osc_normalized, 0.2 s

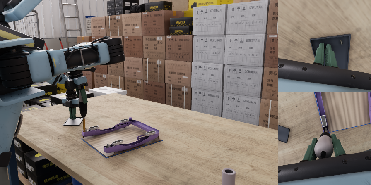R 432 14 203, 21 -3 -98, -16 -99 0, 35. L 550 342 15, -1 0 -100, 45 -89 0, 6. Base. Camera -234 -1089 514, 67 71 -22, 72 -69 -2

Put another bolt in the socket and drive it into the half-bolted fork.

[-0.001, 0.001, 0.010, 0.000, 0.000, 0.000, 1.00, 0.006, 0.000, 0.000, 0.002, 0.001, 0.045, 0.89, 0.000, 0.000, 0.000]
